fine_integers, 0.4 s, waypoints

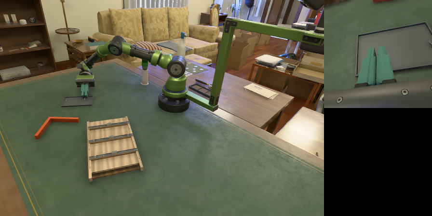R 336 -344 782, 49 75 -44, 84 -54 0, 5. Camera 721 629 1331, -60 -60 -53, -73 69 5
33646,-34423,78172,-20247,-11011,-12678,536

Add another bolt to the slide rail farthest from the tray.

33706,-33970,78952,-20282,-11043,-12653,4
